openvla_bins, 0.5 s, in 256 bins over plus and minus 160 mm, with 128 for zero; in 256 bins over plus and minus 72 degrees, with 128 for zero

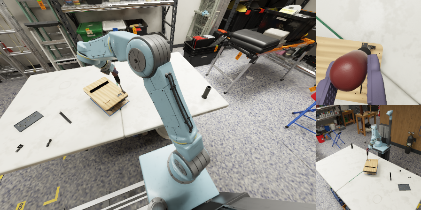R -257 -202 642, 20 11 97, 93 29 -23, 34. Base. Camera 674, 0 -62 -78

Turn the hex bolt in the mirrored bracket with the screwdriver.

128 128 128 128 128 128 88 128 128 128
